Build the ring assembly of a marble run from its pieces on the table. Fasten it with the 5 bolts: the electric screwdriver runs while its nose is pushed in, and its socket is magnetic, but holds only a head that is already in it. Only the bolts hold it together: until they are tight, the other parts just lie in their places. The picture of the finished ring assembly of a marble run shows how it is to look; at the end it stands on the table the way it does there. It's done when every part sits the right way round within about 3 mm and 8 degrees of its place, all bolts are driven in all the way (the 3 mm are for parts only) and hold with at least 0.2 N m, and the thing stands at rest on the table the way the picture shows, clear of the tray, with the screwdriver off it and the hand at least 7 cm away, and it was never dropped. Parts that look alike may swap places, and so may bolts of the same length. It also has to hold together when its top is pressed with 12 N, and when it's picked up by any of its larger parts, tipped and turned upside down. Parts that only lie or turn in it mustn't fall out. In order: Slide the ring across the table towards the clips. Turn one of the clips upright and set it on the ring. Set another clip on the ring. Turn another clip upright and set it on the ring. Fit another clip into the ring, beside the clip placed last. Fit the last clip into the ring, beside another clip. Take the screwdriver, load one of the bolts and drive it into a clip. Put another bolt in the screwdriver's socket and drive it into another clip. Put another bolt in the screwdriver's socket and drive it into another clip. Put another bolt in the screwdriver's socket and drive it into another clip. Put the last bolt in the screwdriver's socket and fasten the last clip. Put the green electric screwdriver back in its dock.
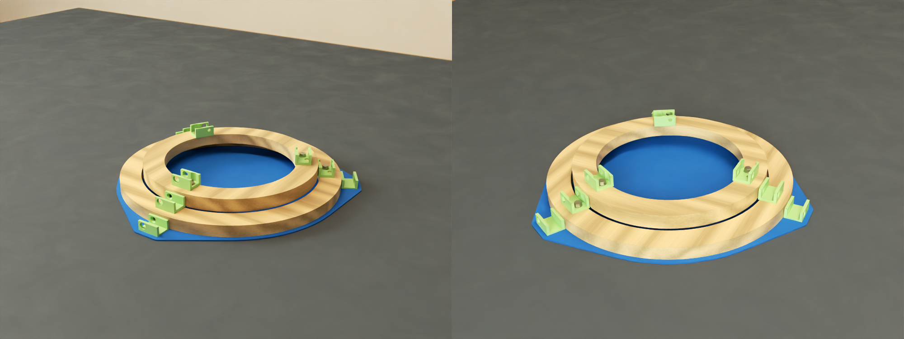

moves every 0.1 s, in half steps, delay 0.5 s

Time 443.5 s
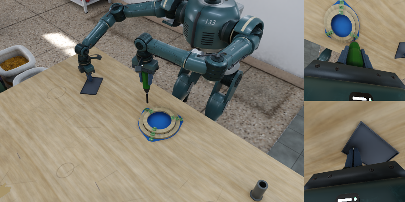C546 R395751542501600500562499421002e444668592 L484698474500600500413500550034e550651439

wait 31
R500496500 L497496503
R503490500 L497494505
R509480495503504497500 L495492507
R521468487506508492500 L495492507
R541456474511516485500 L491492508
R560450465516524475500 L489490512
R576456456519532467500 L486486515
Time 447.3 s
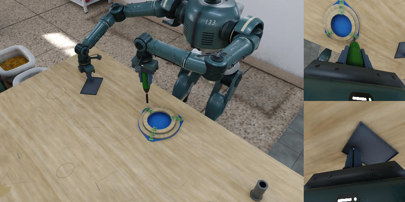C546 R395750542501600500562499421002e444668593 L483698475500600500413500550034e549650439

R587466447519536461500 L485486516
R594478440517538458500 L485486516
R597488438515540457500 L485486516
R600494435513540454500 L485488516
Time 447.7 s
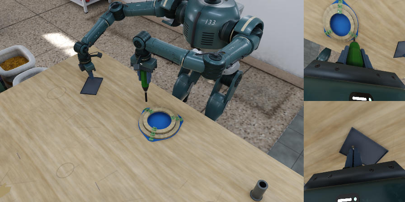C546 R403742538511599507553500415002e443665590 L482696476500600500413500550034e547650441

R602494431509542452500 L485490516
R599492431504542453500e507526475 L485492513
R599492431501542453500 L486492515
R598492429497540452500 L491496511
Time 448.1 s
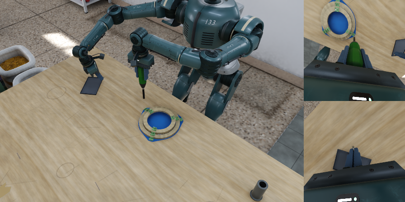C546 R422737526542590511527499404002e442667578 L478694480500600500413500550034e544648444

R596494428493540453500 L493502507
R594496428489542454500 L494502502
R591500428487542455500e511546525 L497502503
R582506433485540459500 L500502503
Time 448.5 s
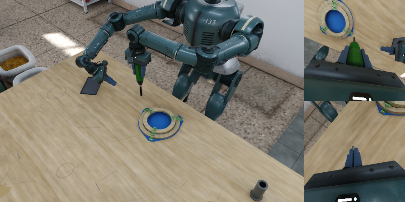C546 R443735512571570498497500400002e444673572 L475692483500600500413500550034e541647448

R569510442485534465500 L500502503
R551508458489526475500 L499500501
R534508472491518484500 L500502500
R516504485 L501502499
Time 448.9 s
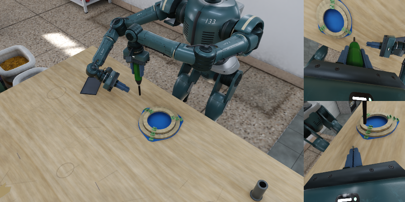C546 R463735496586542472469500405002e446683575 L474693484500600500413500550034e540647449

hold
R500500500 L500500500
hold
hold
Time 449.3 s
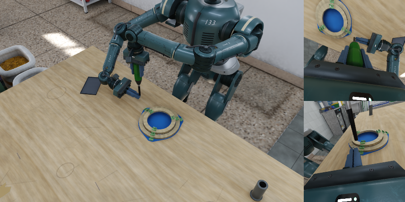C546 R474736487585522453451501413002e449691577 L474694484500600500413500550034e540648449

hold
hold
hold
hold
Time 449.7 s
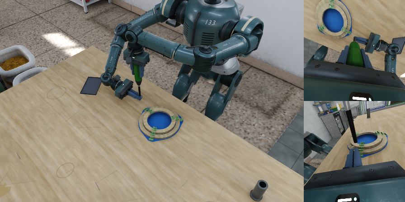C546 R475737486585521452450500413002e450692577 L474694484500600500413500550034e540648449

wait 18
L503500503
L502502506
L504504507
L505504509
L505506509
L504506507
L503504503
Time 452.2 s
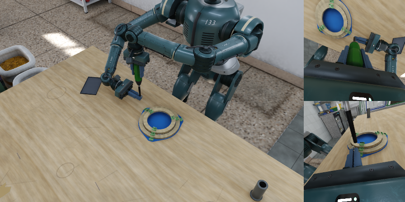C546 R475737487585522452450500413002e450692577 L474695485500600500413500550034e540649449

L501504501
L501504501
L501502501
R500498500 L500502500
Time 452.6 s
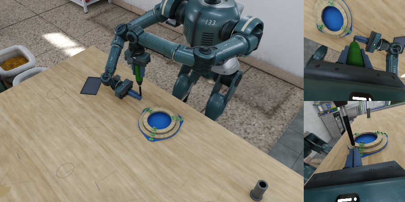C546 R475737487585522452450500413002e450692577 L475696486500600500413500550034e540649449

L500504500
R500498500 L500498500
hold
hold
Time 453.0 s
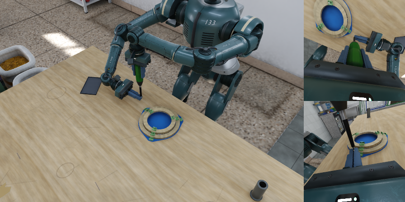C546 R475737487585522452450500413002e450692577 L475698487500600500413500550034e540650449

hold
hold
hold
hold
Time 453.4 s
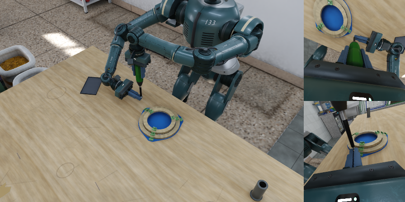C546 R475737487585522452450500413002e450692577 L475697486500600500413500550034e540650449

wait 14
L503498500500492500500
L503498500501478499500
L503500500501464499500
L503500503501454499500
L501500501499450499500
L499500501501450499500
L499500499501452499500
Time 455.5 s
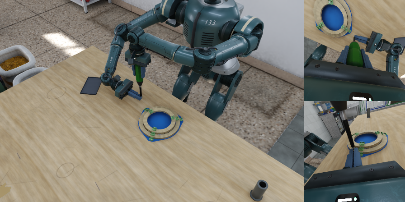C546 R475737487585522452451500413002e450692577 L475697486499600500410499543034e540650449

L503500497501454499500
L503498497500478500500
L503498500500518500500
L500498503499556499500
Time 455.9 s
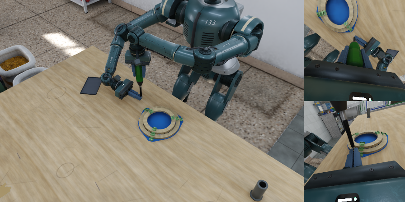C546 R475737487585522452451500413002e450692577 L475698487500600500401500510034e540649449

L499498501499582499500
L499498501501594499500
L499498501501598499500
L497498503501596499500
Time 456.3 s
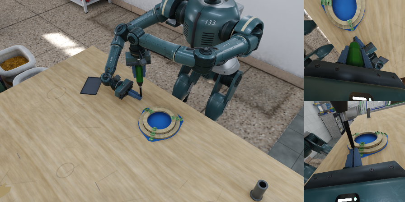C546 R475737486585521452450500413001e450692577 L475698486499600500400499497034e540650448

L498498504500594500500
L500498503500576500500
L500498503500548500500
L501496501501504499500
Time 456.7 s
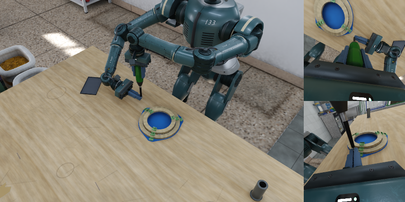C546 R475737487585522452450500413001e450692577 L475698486500600500418500557034e540650449

L501496501501456499500
L501494499500422500500
L503494497501410499500
L503494500503426500500
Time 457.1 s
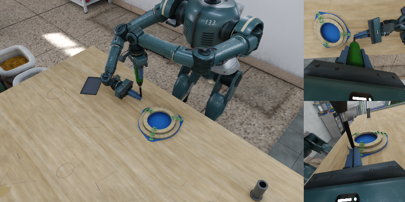C546 R475737487585522452450500413001e450692577 L475698486500600500458500591034e539651450

L503494500500460500500
hold
L500496500501500499500
hold
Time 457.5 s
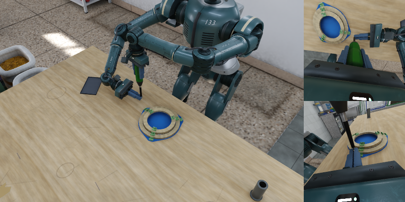C546 R475736487585521452451500413001e450692577 L475698486500600500423500564034e540650449

hold
hold
R500504500501500501515
R500504500501500501510
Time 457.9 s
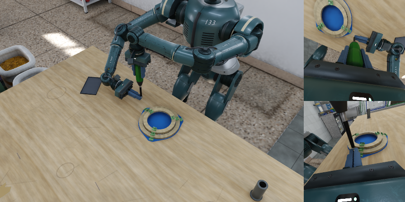C546 R475736487585521452451500413002e450692577 L475698487500600499413500549034e540650449

hold
hold
hold
L500494500
L500492500
